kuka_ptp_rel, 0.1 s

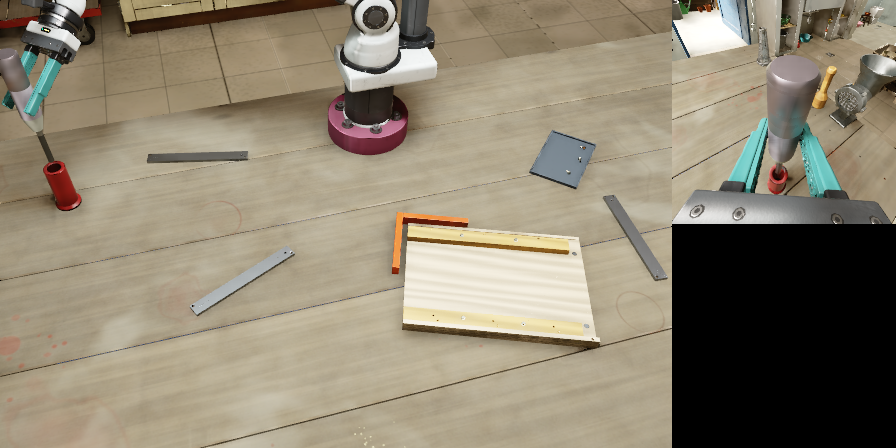R joints 101 47 71 55 61 60, 68 -626 1003, 66 -55 -51, -64 -77 0, 36. Camera 1045 -352 1668, -65 18 -74, 26 97 0

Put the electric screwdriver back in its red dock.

PTP_REL {A1 0.01, A2 0.62, A3 0.12, A4 0.61, A5 -0.25, A6 -0.81}
GRIP(0.0)
